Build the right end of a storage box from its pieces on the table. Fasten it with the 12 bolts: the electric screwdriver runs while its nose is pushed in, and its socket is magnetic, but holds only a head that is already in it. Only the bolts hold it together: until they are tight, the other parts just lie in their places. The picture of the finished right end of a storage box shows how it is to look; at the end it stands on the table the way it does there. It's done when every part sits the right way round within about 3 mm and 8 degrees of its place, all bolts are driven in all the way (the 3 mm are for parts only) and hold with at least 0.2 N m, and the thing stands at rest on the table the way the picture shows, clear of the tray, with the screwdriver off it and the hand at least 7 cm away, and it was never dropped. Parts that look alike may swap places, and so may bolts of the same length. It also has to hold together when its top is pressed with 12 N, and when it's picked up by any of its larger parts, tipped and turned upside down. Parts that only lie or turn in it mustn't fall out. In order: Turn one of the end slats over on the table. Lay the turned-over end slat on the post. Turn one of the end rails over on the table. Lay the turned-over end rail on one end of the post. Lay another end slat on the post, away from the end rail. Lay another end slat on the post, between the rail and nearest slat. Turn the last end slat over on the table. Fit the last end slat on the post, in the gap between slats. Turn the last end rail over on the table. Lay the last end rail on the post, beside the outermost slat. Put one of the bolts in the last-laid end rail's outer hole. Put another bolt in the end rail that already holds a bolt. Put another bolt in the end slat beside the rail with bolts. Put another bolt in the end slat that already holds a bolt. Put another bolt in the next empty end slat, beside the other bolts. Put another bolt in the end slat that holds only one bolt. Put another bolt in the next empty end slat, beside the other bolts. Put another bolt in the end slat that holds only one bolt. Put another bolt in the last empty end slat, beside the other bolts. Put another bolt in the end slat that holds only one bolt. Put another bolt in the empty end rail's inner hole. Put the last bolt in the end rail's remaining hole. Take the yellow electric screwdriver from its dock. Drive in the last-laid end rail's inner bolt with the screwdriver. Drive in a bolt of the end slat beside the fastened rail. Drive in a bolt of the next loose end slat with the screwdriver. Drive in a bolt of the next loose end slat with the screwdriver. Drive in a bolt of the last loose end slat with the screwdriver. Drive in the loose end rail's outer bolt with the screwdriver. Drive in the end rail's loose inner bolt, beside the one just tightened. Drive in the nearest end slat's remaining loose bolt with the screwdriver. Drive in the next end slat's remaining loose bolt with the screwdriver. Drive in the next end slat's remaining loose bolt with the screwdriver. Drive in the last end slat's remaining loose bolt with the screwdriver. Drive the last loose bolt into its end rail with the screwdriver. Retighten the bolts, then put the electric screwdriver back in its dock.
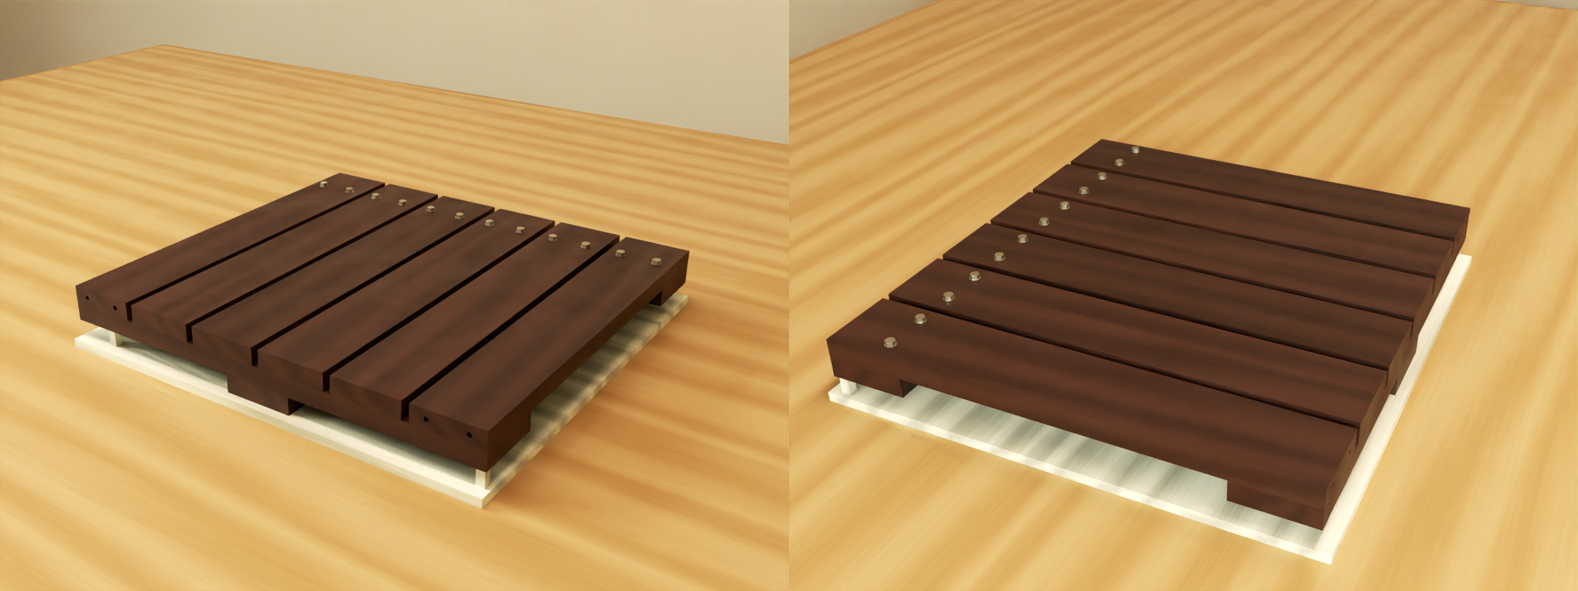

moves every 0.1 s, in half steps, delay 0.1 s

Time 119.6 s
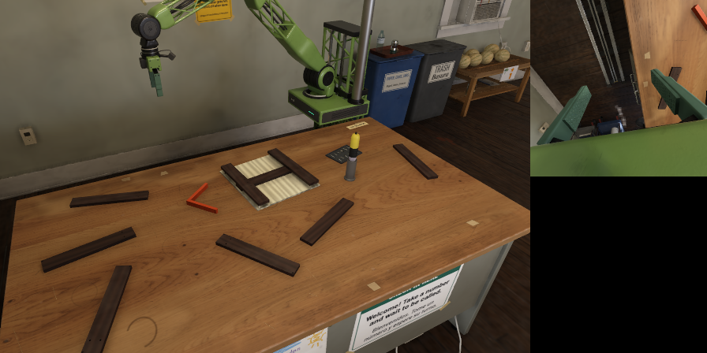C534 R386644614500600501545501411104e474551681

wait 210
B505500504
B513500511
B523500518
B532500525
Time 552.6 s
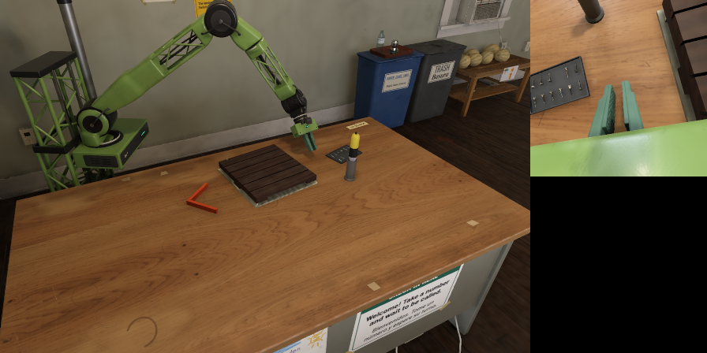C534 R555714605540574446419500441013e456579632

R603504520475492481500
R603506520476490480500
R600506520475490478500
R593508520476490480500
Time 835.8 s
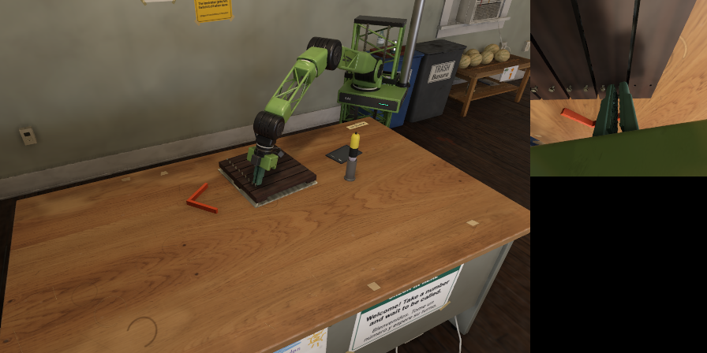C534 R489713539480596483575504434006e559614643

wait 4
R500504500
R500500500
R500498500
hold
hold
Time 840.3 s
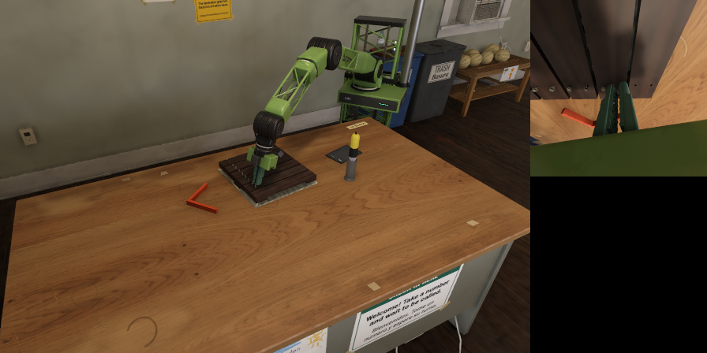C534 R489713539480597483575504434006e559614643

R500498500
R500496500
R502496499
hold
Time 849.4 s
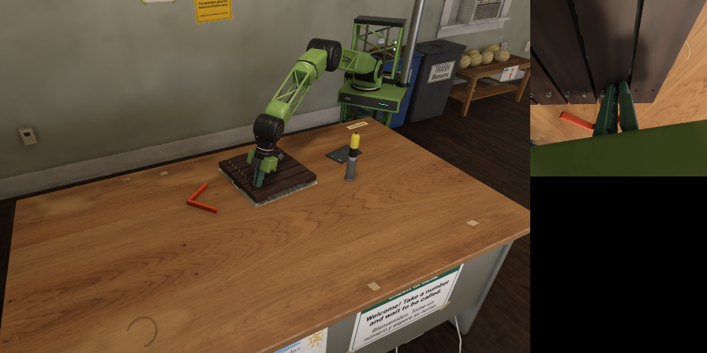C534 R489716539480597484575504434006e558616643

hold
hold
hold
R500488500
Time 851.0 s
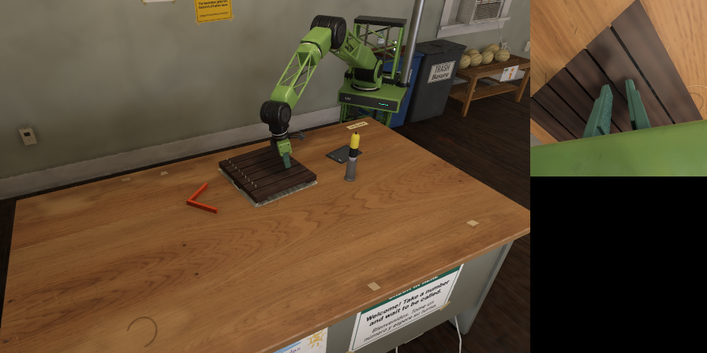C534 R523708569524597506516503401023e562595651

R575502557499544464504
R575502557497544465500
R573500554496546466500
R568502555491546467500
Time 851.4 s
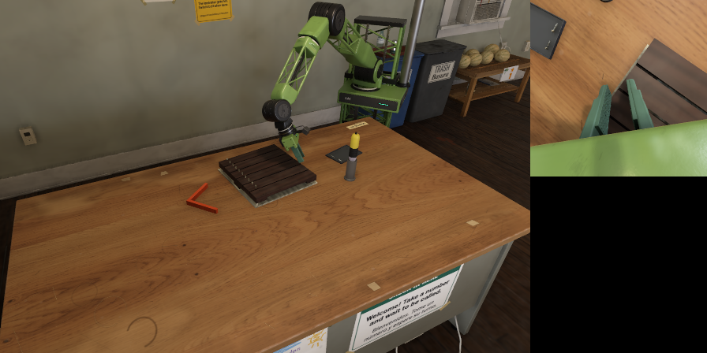C534 R540709582548588493483502401027e561584660

R565500554489544466504
R564500553485544469500
R562504549485544472500
R562500547483542473500
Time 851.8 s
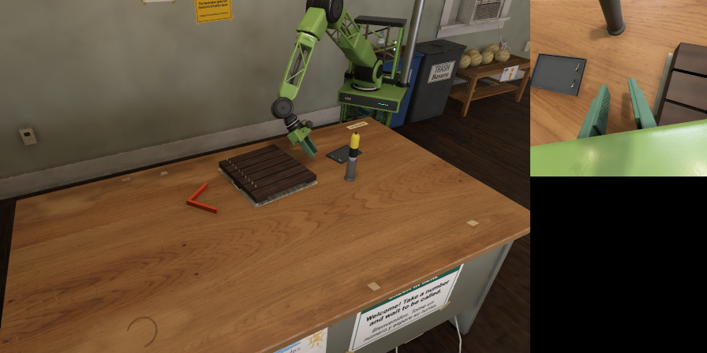C534 R554709593560573467451500413031e559573670

R558500544482540474500
R554498542479538478504
R550498543479538481500
R546498544480536482500
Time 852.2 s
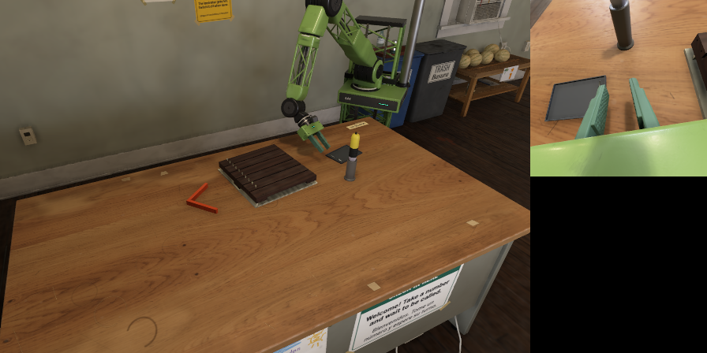C534 R567709602557555440428500431035e559568675

R539508541481534484500
R532520539481530487500
R514532527487520492500
R499534516495508496504
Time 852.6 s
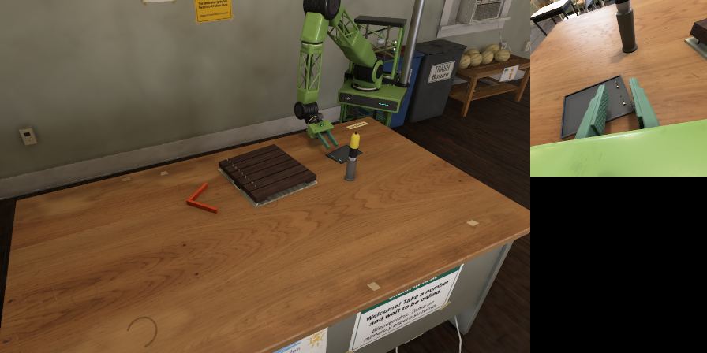C534 R575712611545540420413500451035e557571674

R495522506
R498508501500500500496
hold
R500500500
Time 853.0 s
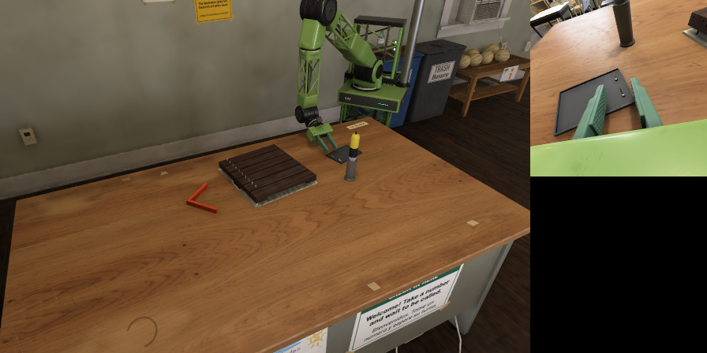C534 R574715612544539419412500452035e553576672

hold
hold
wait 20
R502502499500498500492
R502504496500496500500
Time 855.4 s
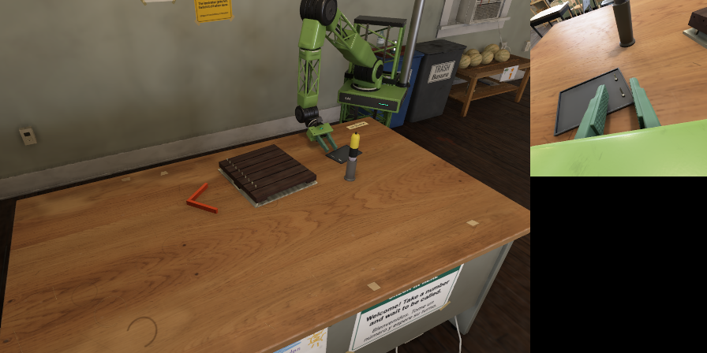C534 R574715612544539419412500452036e553576672

R503506493500496500484
R503508490500496500500
R503508490500494500495
R503508493500494500500
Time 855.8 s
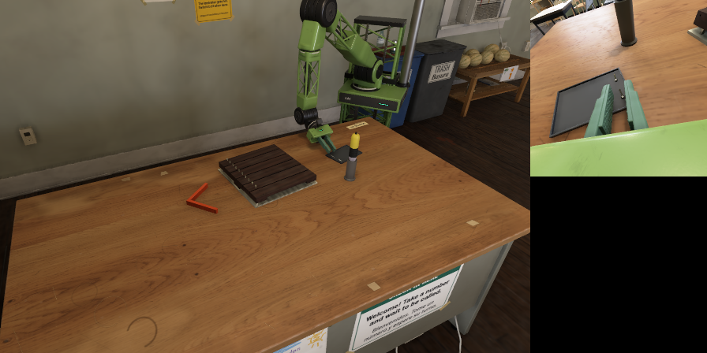C534 R575717610547539421414500449015e553577671

R503508493500496500500
R501510494
R500510497
R500508500
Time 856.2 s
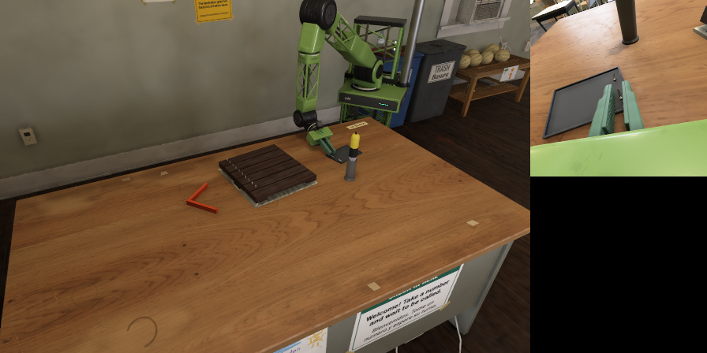C534 R575719609549539422415500447014e553579669

R501508502
R501508502
R500506500
R500508500
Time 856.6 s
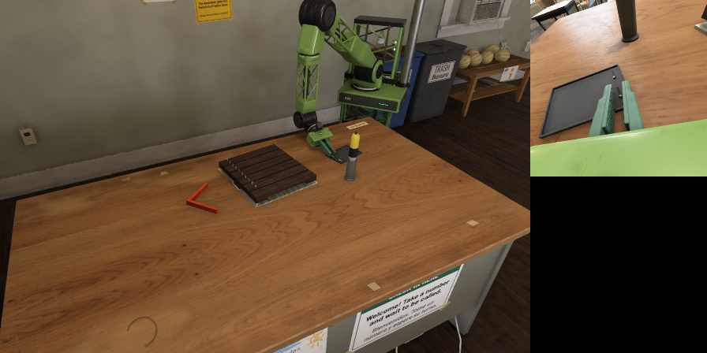C534 R575720609549538422415500447013e552581669

R500500500
hold
hold
hold
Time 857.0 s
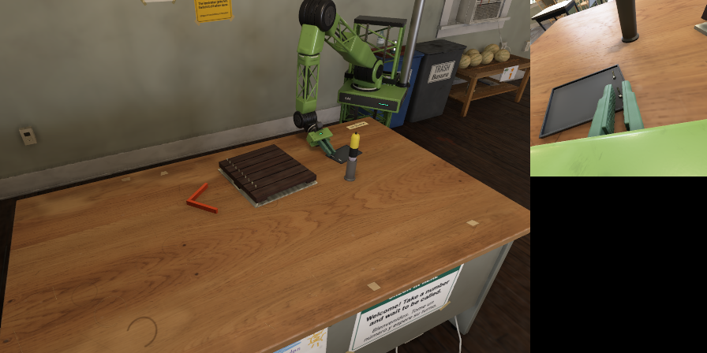C534 R575720609549538422415500447013e552581669

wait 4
R502502503
R506502505
R500500500
R500500500
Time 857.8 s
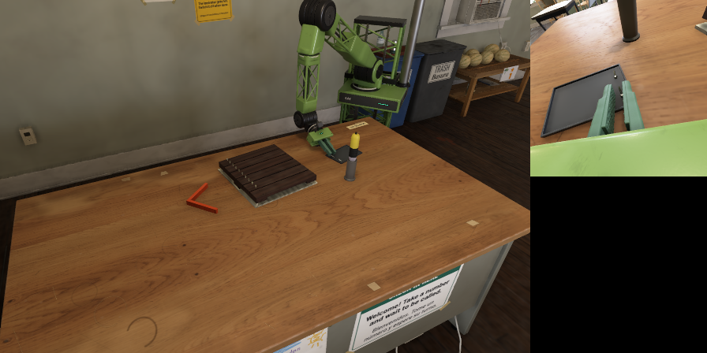C534 R576720610549538422415500447014e552581669

hold
hold
hold
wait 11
R504500502
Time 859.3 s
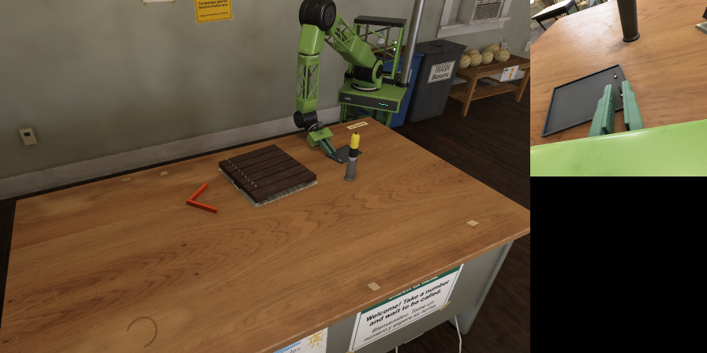C534 R576720610549539422415500447014e552581669

R505502504
hold
R500504500
R500506500
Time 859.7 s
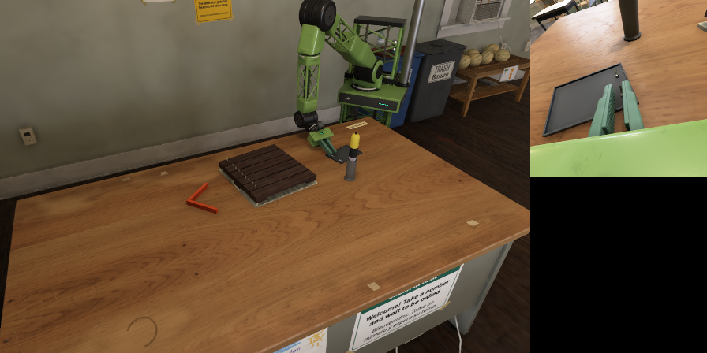C534 R576720610549539422415500447014e552581669

R502506499
R500500500
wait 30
R501500502
R500498503
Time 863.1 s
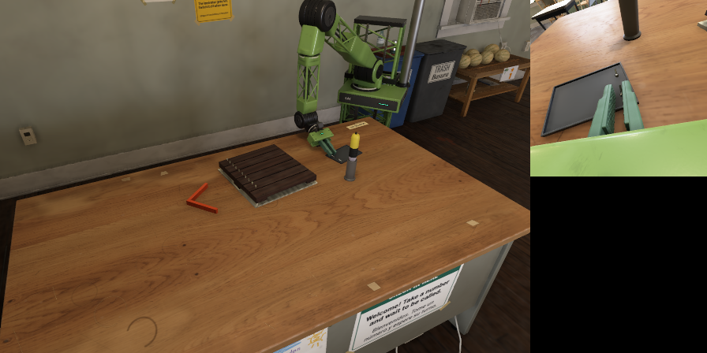C534 R576721610549539422415500447014e552581668

R497500502
R498502501
hold
R500502500500500500487
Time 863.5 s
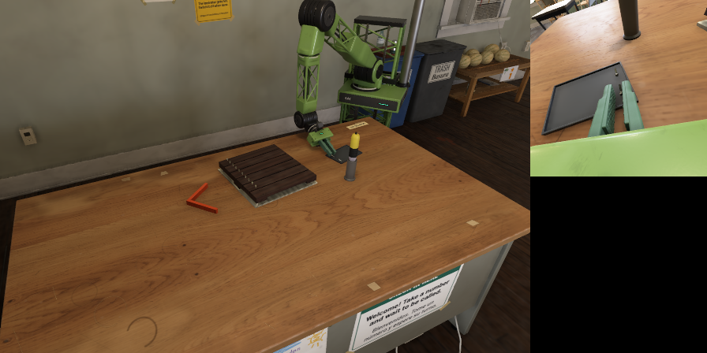C534 R576721611549539422415500447013e552581669

hold
hold
hold
R500500500
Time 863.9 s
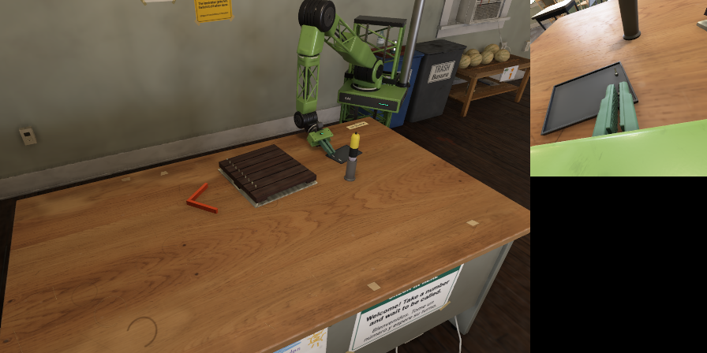C534 R576721611549538422415500447006e552581668

R500482500501498502500
R499460498
R488446486508488504500
R472448471516476508500
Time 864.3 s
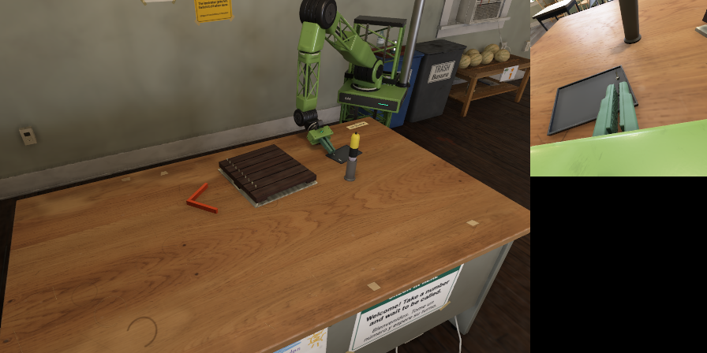C534 R576717611549539422416500446006e553577671

R460462460520468515500
R453484455521464519500
R449496453519462521500
R447498452518462522500
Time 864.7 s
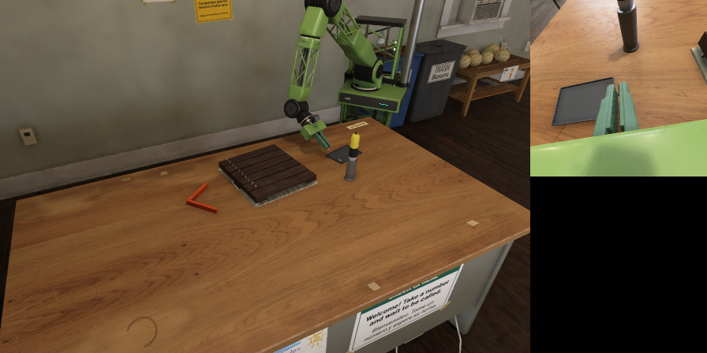C534 R568709603560554441430501429006e558568675

R447498452517462524500
R444498449517460527500
R439498445516458530500
R437498442513456532500
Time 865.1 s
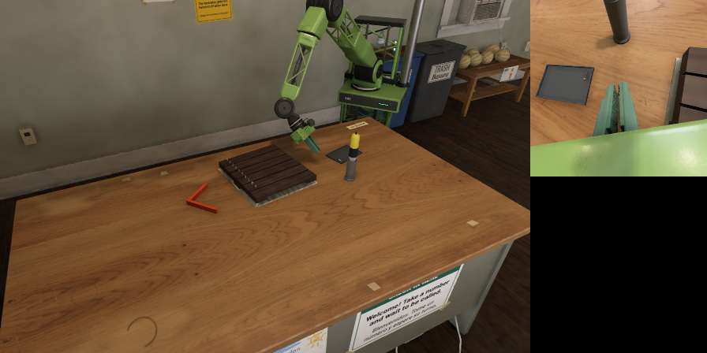C534 R556708592562571468454501411006e559573670

R434496441511456534500
R428498440508454536500
R424498438505454535500
R425496435503454535500
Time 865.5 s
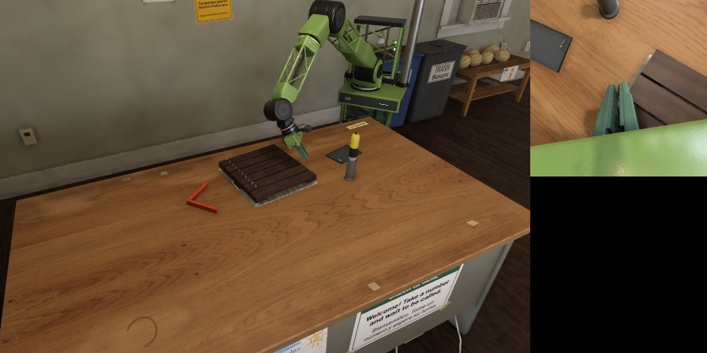C534 R540707579548587495486502401006e561583660

R424494434499454537500
R426494430495452538500
R425494428493452535500
R425496425490452534500
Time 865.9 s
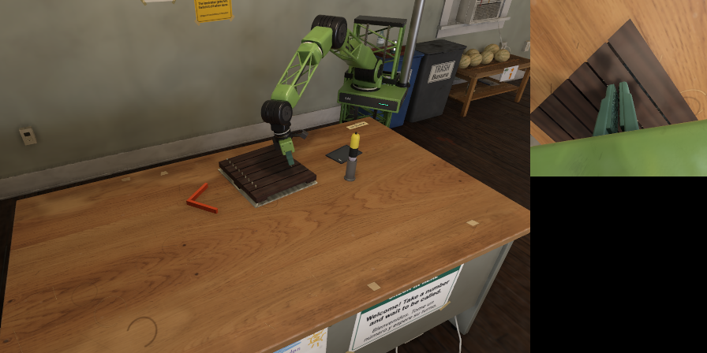C534 R523705564522597507520502402006e563596650

R423496422487452534500
R425492421481454533500
R426494423480454531500
R434498427479456529500
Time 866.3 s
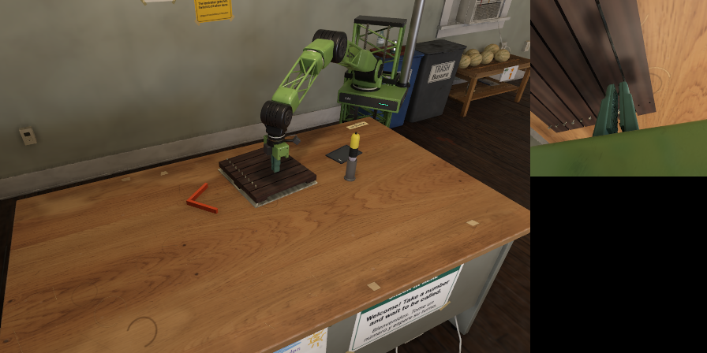C534 R506704547496600501552503415006e563608643

R442512431480460524500
R460526454486472515500
R483538480492486506500
R497528495
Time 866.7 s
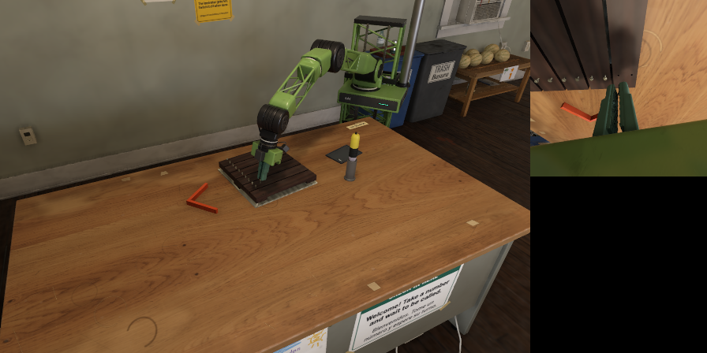C534 R493705534481597485573504432006e561617640

R500510500498498501500
R501504502
hold
hold
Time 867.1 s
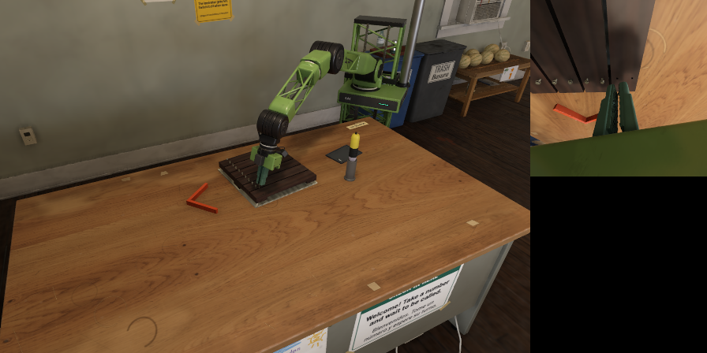C534 R493709533480597483575504434006e561618640

hold
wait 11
R500504503
R501508504
R501510504
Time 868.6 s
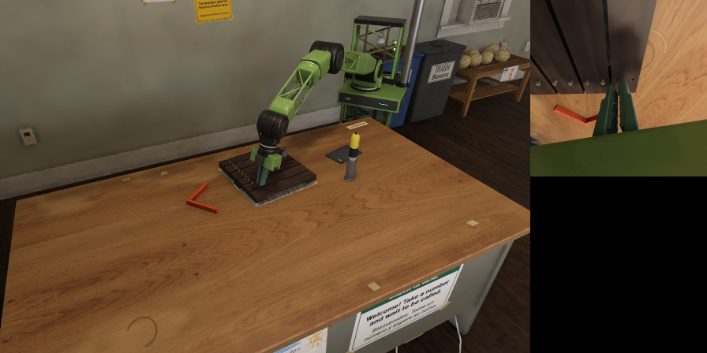C534 R493710533480597483575504434006e561618640

R501510504
R500508503
R500506500
R502506499
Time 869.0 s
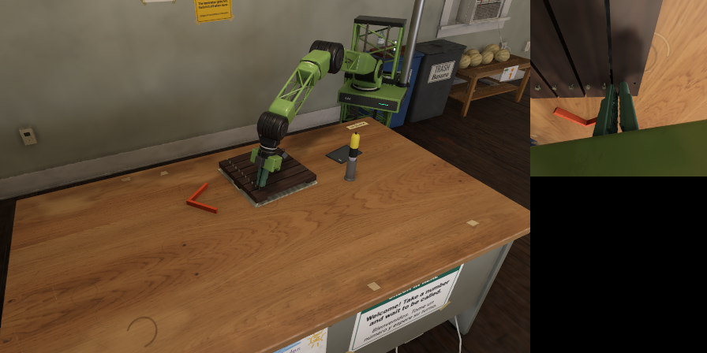C534 R493711534480597483575504434006e561617641

hold
R501502502
R500504503
R498506501
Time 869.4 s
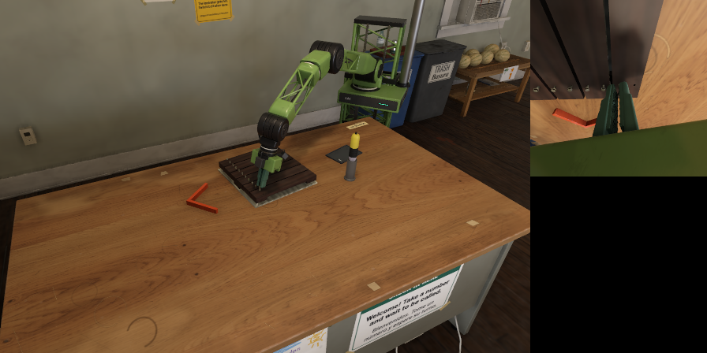C534 R493712534480597483575504434006e561617640

hold
R500500500
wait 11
R498502501
R497504500
hold
R500508500
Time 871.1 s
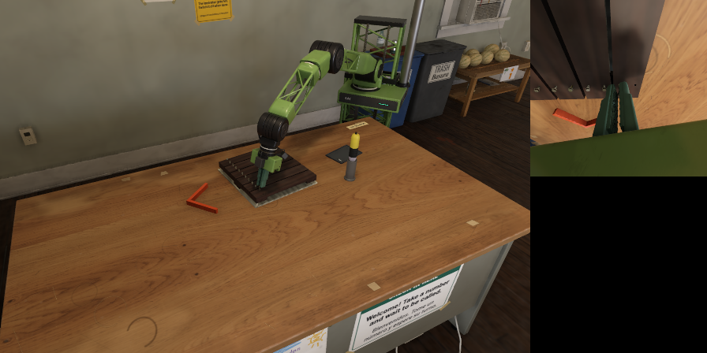C534 R493712534480597483575503434006e561617641

R500510500
R500500500
hold
hold
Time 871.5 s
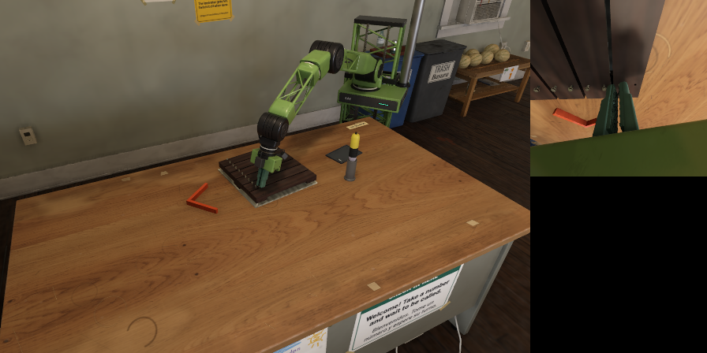C534 R493712534480597483575504434006e561617641

hold
hold
hold
hold
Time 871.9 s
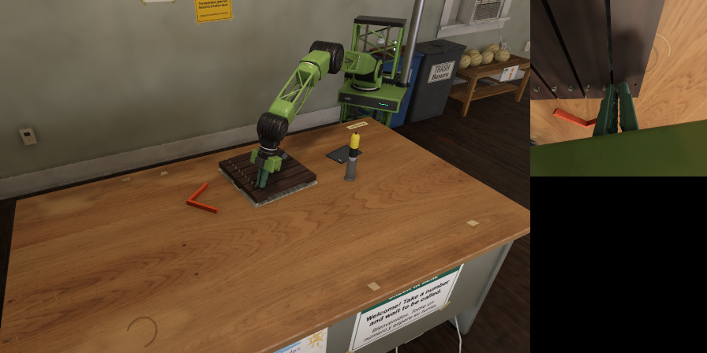C534 R493712534480597483575504434006e561618641

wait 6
R502498499
R502496499
hold
R500500500
R500504500
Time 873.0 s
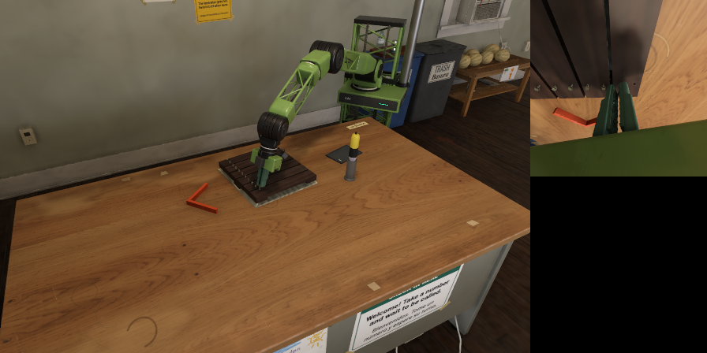C534 R493712534480597483575504434006e561617641

R500504500
R500504500
R501504502
R501506502
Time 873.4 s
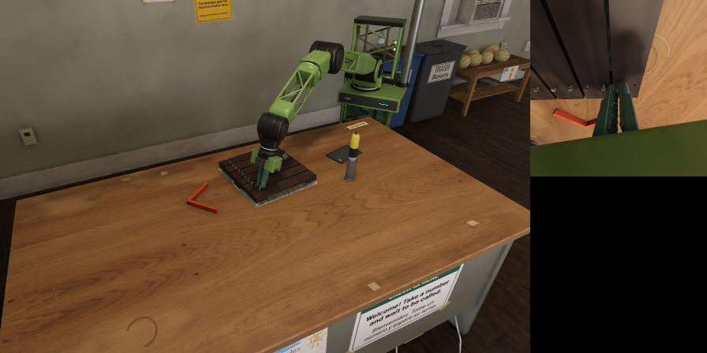C534 R493712534480597483575504434006e561618640

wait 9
R500504500
R500502500
R498498501
hold
R497498500
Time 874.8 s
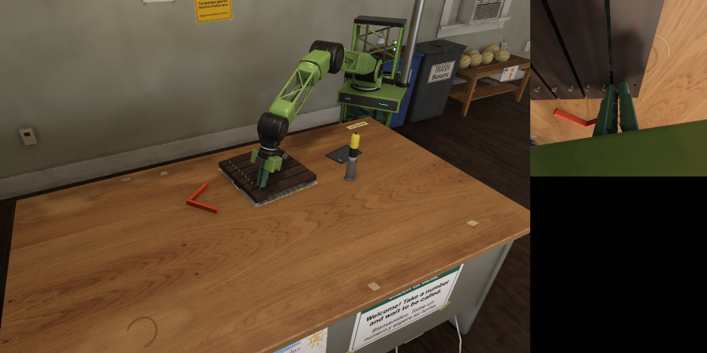C534 R493712534480597483575504434006e561617641

R499500498
R499502498
R500504500
R500506500
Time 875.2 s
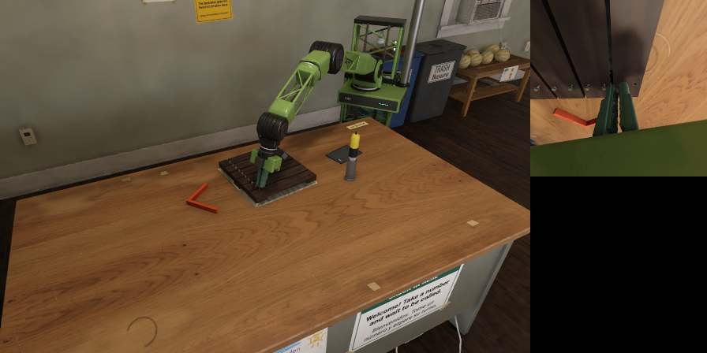C534 R493712534480597483575504434006e561618641

hold
R500506500
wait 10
R500500500
R502498499
R502496499
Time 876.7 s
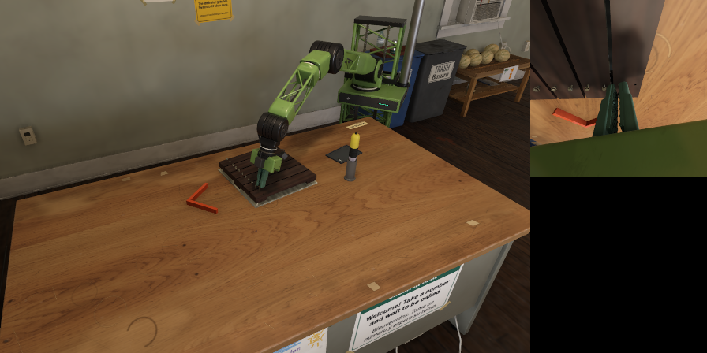C534 R493712534480597483575504434006e561618641

hold
R500500500
R500504500
R500504500
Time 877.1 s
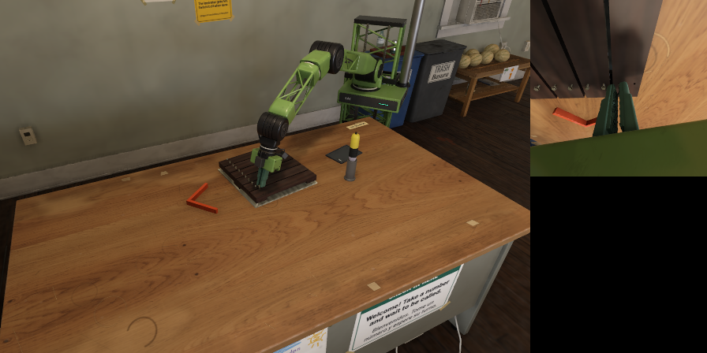C534 R493712534480597483575504434006e561618640

R500504500
R500504500
R500506500
hold
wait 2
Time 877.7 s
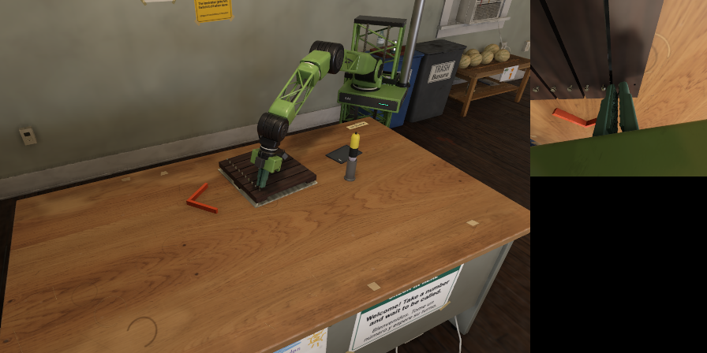C534 R493712534480596483575504434006e561618640

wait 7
R500502500
R500500500
R500498500
hold
hold
R500502500
R500504500
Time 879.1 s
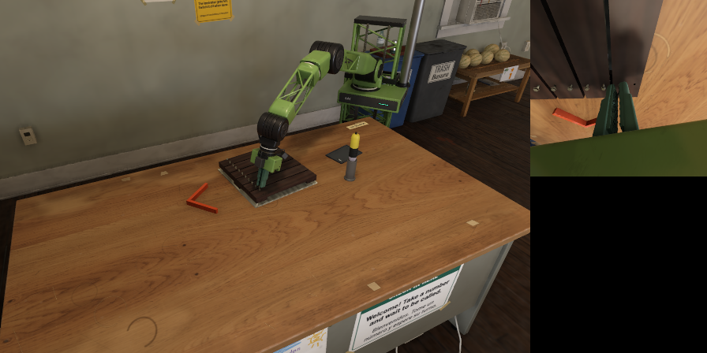C534 R493712534480597483575504434006e561618640

R499504498
R499506498
R500508500
hold
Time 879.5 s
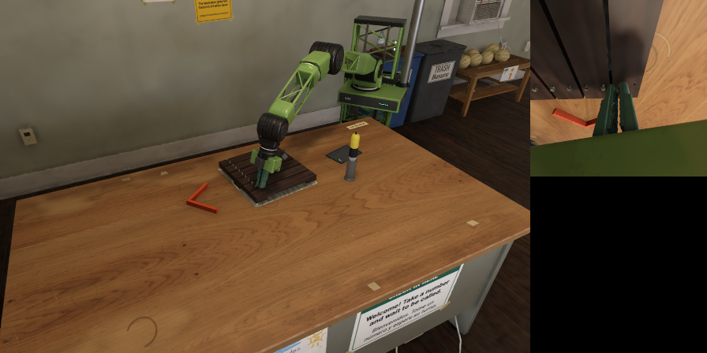C534 R493713534480597483575504434006e561618640

hold
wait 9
R500502500
R500504500
R500506500
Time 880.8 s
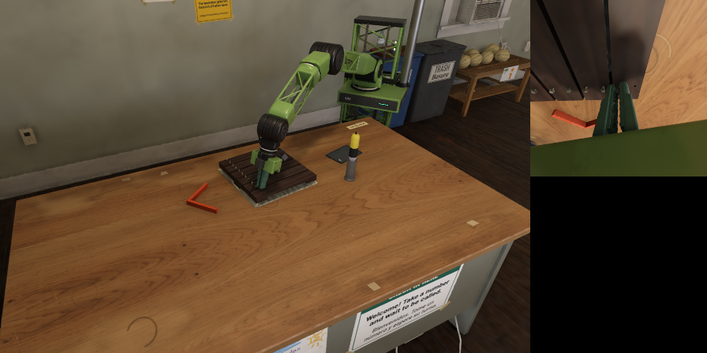C534 R493713534480597483575504434006e561619640

R500506500
R500504500
R500504500
R500506500
